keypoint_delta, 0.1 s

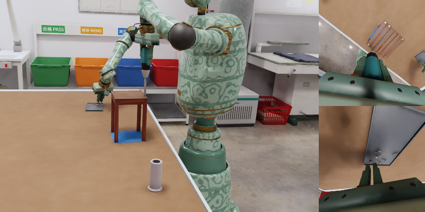R -322 555 1953, -27 87 42, -84 0 -54, 8. L -44 235 1455, 1 100 1, -63 0 78, 34. Base. Camera 588, 1 28 96, 100 -5 0

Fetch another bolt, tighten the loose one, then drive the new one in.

R499505503501499501494499496 L501503501520501472477501525 B500500500
